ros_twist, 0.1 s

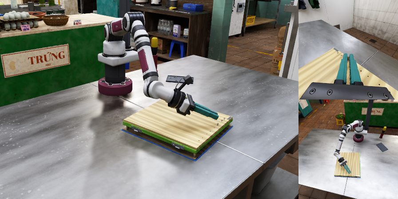R 597 -24 86, 59 69 -41, 73 -68 -9, 6. Camera 1113 -875 559, -65 65 -40, 70 71 2

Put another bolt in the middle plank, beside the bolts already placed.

twist: {linear: {x: 0.020, y: -0.023, z: -0.062}, angular: {x: 0.10, y: -0.10, z: -0.04}}
gripper: {position: 0.000}
